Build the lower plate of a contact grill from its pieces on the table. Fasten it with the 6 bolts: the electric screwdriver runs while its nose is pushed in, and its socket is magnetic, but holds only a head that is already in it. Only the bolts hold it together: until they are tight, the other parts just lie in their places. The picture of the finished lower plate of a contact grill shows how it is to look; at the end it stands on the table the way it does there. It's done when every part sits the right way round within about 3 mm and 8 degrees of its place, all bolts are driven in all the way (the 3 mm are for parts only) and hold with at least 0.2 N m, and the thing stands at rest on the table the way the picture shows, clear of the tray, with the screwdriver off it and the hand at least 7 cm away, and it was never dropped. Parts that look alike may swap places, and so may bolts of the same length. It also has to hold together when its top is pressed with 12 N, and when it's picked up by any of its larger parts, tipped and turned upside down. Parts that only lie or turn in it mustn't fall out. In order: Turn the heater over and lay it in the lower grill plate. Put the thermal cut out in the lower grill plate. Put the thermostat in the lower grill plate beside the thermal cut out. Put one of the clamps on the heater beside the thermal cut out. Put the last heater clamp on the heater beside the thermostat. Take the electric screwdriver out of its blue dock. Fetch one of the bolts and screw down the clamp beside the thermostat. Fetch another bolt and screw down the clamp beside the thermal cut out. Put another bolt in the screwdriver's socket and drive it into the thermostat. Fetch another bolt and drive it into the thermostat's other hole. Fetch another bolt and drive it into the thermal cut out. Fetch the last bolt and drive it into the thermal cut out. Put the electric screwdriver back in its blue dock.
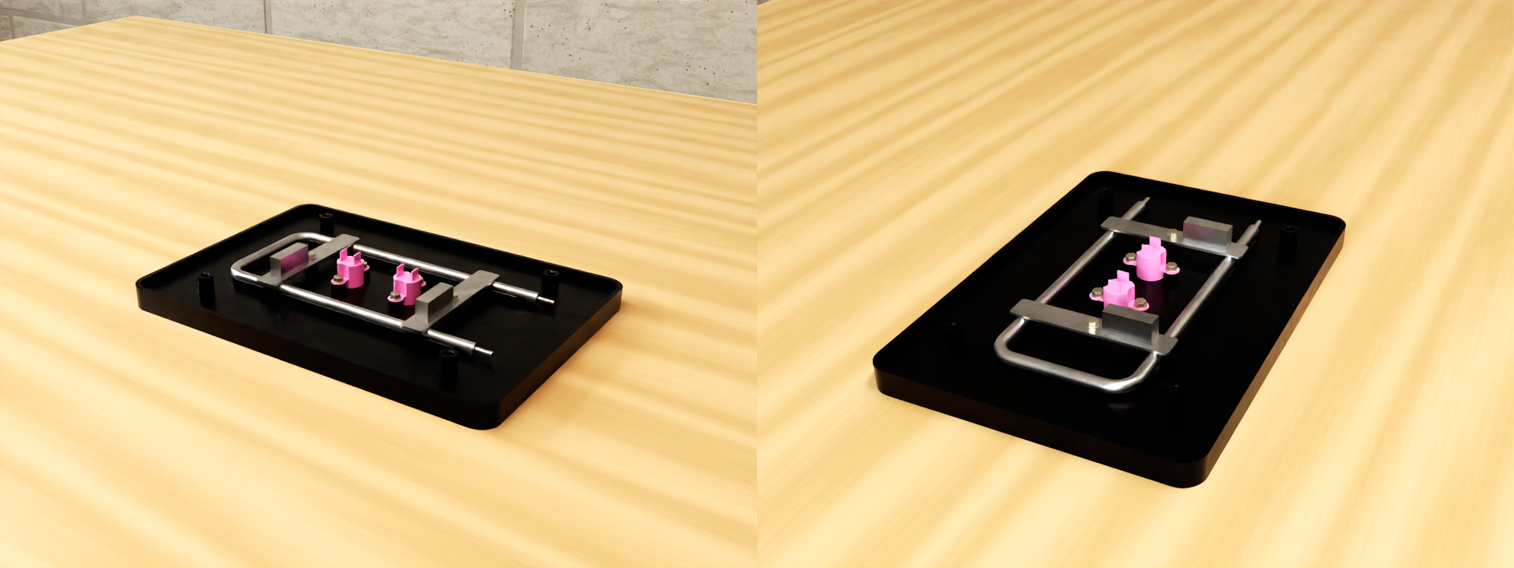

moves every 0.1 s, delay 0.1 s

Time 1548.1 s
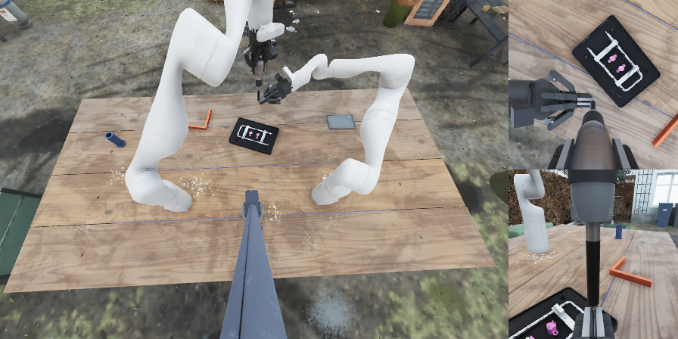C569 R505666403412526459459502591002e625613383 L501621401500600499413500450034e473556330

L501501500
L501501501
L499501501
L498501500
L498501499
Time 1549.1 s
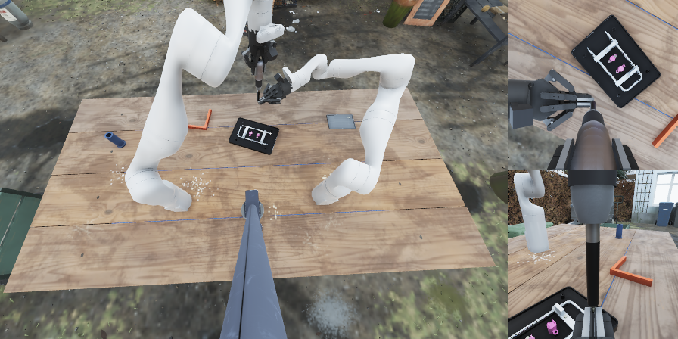C569 R505666403412526459458502591002e625613383 L501622401500600499413500450034e473556329

L500501501500511500500
L500501500500516500500
L500500500500517500500
L499500500500517499500
L499499500500517499500
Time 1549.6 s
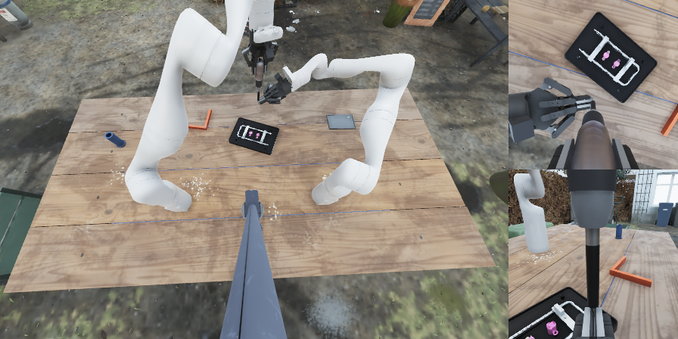C569 R505666403412526460459502591002e625613383 L501622402499600499405499469034e472556330

L500500501
L501500500500498500500
L501501500500490500500
L500501500500487500500
L500501500500491500500
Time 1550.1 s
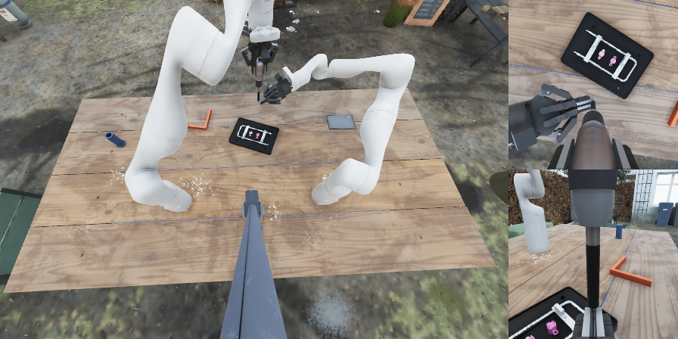C569 R505666403412526459458502591002e625613383 L501622402500600499403499477034e472556330

L500501500500499500500
L500501500500503500500
L500501500500503500500
hold
hold
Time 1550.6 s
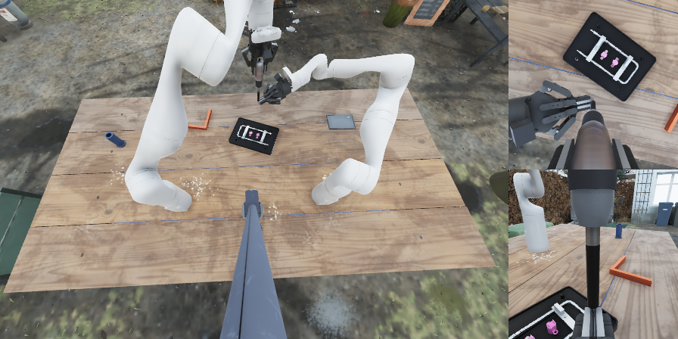C569 R505666403412526460459502591002e625613383 L501622402500600499404499472034e472556330

hold
Le507505498
hold
hold
hold
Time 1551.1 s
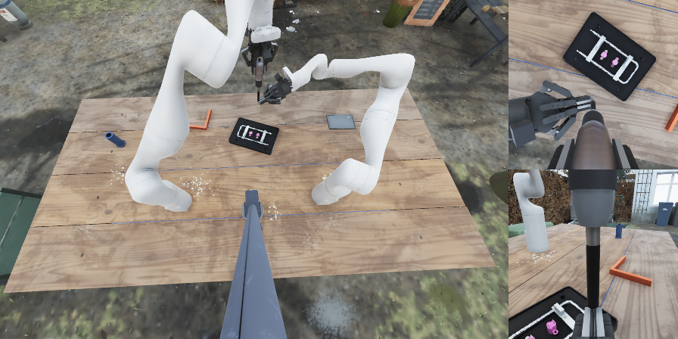C569 R505666403412526460459502591002e625613383 L501622402500600499404499473034e474557330

hold
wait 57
R500500500500500501514
R500500500500500501503
R501499501 L500500500
R508497504 L499496498
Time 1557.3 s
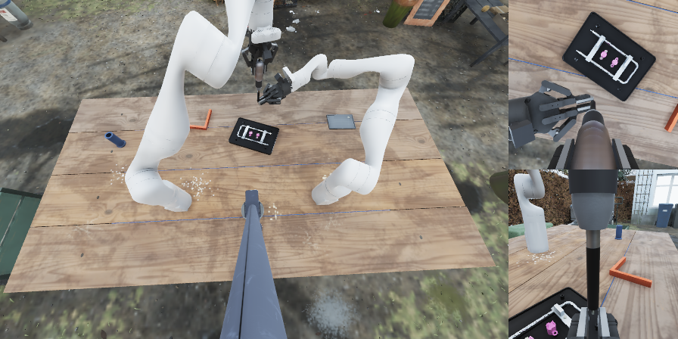C569 R505666403412525459458501591020e625613383 L501623402499600499404499473034e474557330

R517497506500500499495 L498492495
R529497508498501497500 L495501486
R538499505496501494500 L492516477
R545502504494504489500 L490524469
R545503501491505484500 L488527466
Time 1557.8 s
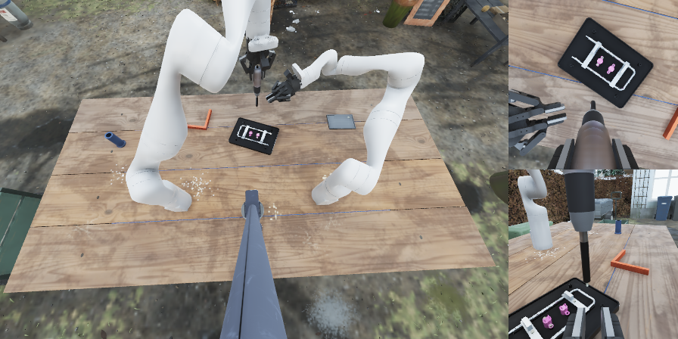C569 R519665406413529460461507592015e630610380 L499627395500600499404500473034e474553322

R544505499489507480500 L488528468
R543505498488508479500 L490530471
R542505499489509479500 L492527478
R542505500489510479500 L495524484
R543504500490512479500 L497518491
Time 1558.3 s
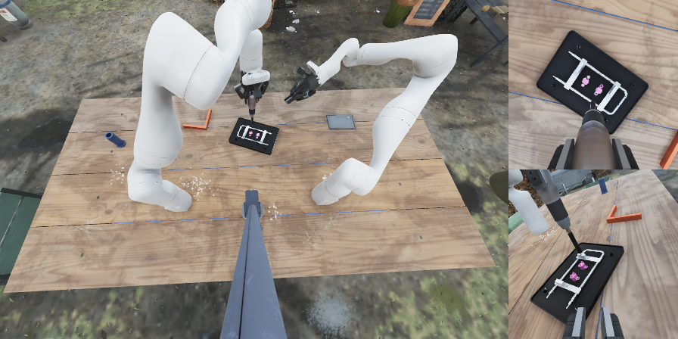C569 R542667405422551464482537591015e633590371 L493642380500600499404500473034e473546306

R544505500491513479500 L499513496
R544505500491513479500 L500506500
R542505499491514480500
R541505499493515480500
R542506499494515480500
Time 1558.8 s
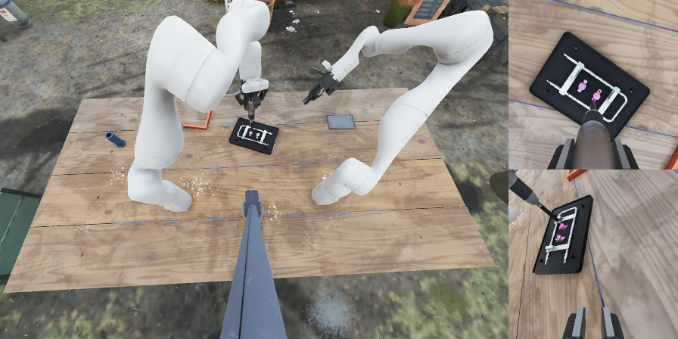C569 R565670405436572472522552583015e630572362 L493648379500600499404499473034e474547305

R543506500494516481500
R543506501495517482500
R543505501496518482500
R543505500497519482500
R543505500498519482500
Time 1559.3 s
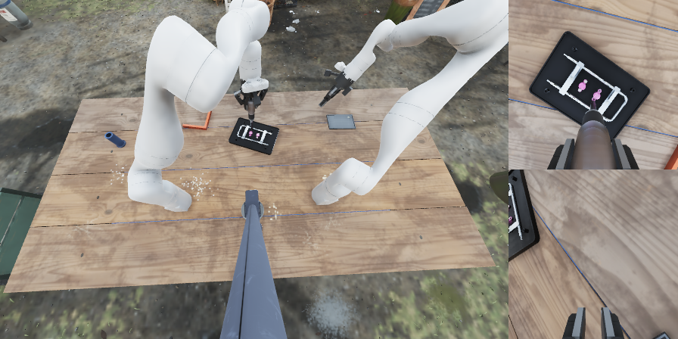C569 R588673404456588481562545564015e623560355 L493647379500600499404499473034e474547305

R544506500498519482500
R543507499499520483500
R543508498501520484500
R543509498502520484500
R543510499503521485500
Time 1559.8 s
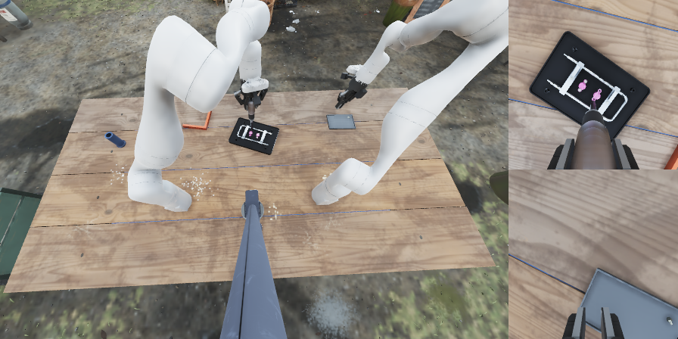C569 R611676404478597491591523535015e616551350 L493647379500600499404499473034e474547305

R543513499503520486500
R543517499504518487500
R533521499503513491500
R522523499502508494500
R510521501
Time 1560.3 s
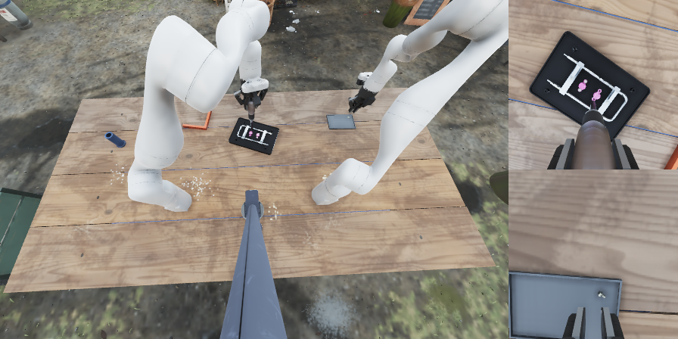C569 R631685403497600500600503505015e613550350 L493647379500600499404499473034e474547305

R503517501
R500510501
hold
hold
R500500500
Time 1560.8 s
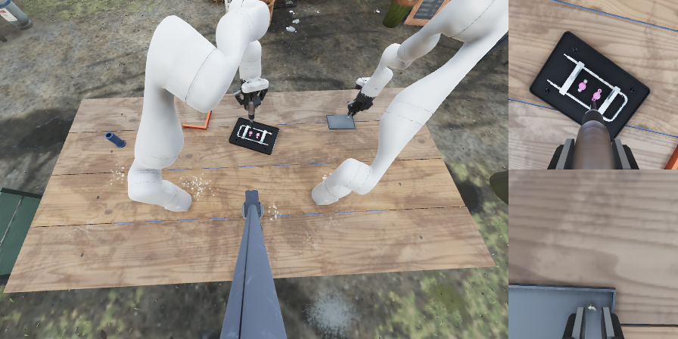C569 R633691403499600500600501504015e614553353 L493647379500600499404499473034e474547305

hold
hold
hold
hold
hold
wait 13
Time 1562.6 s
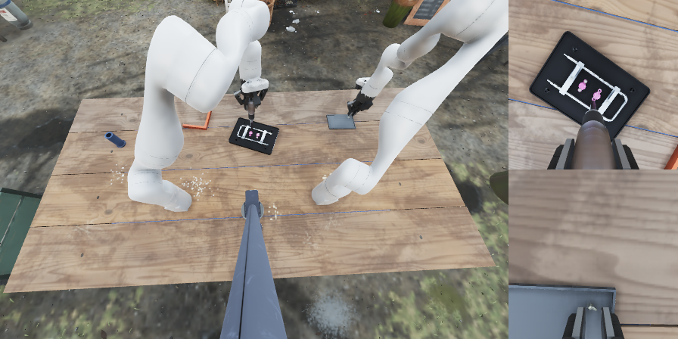C569 R633691403499600500600501504015e614553353 L493647379500600499404499473034e474547305

hold
hold
hold
hold
hold
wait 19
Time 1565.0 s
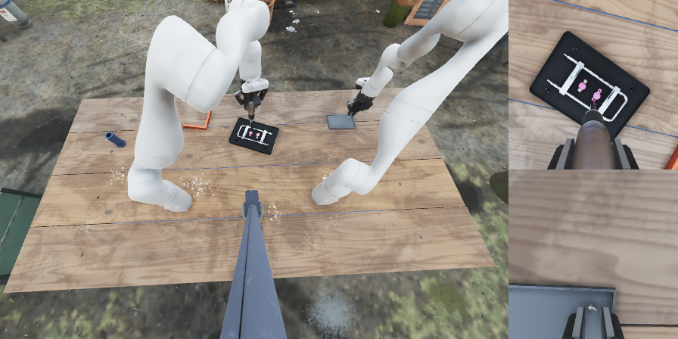C569 R633691403499600500600501504015e614553353 L493647379500600499404499473034e474547305

hold
hold
hold
hold
hold
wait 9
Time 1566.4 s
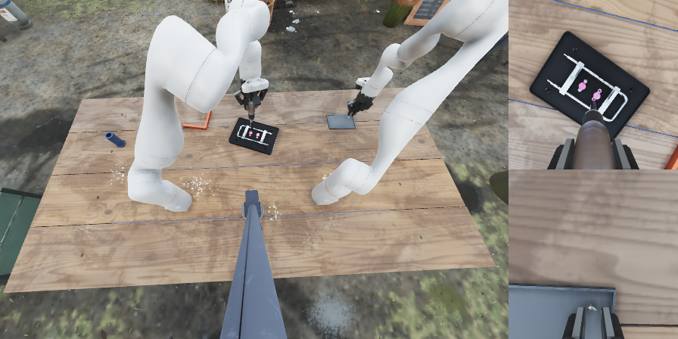C569 R633691403499600500600501504015e614553353 L493647379500600499404499473034e474547305

hold
hold
hold
hold
hold
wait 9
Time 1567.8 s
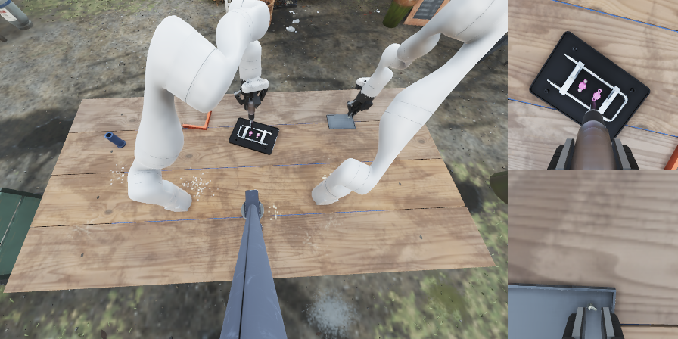C569 R633691403499600500600501504015e614553353 L493647379500600499404499473034e474547305

hold
hold
hold
hold
hold
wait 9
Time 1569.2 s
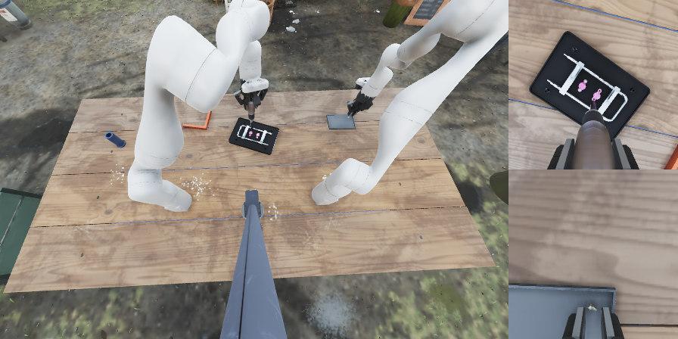C569 R633691403499600500600501504015e614553353 L493647379500600499404499473034e474547305

hold
hold
hold
hold
hold
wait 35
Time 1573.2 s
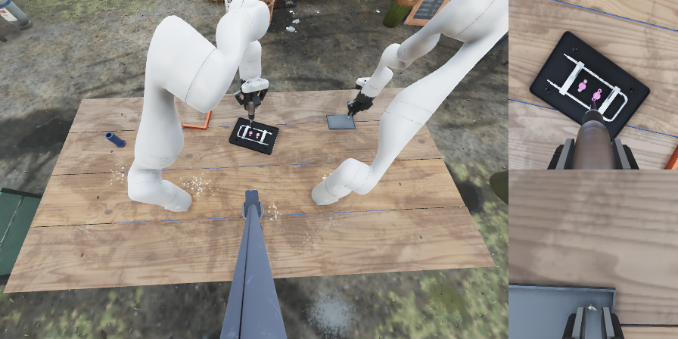C569 R633691403499600500600501504015e614553353 L493647379500600499404499473034e474547305

hold
hold
hold
hold
hold
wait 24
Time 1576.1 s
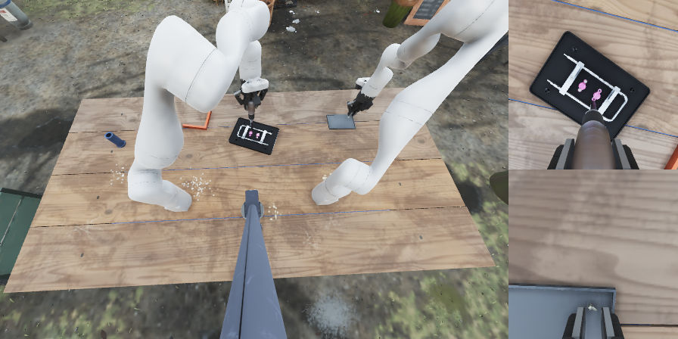C569 R633691403499600500600501504015e614553353 L493647379500600499404499473034e474547305

hold
hold
hold
hold
hold
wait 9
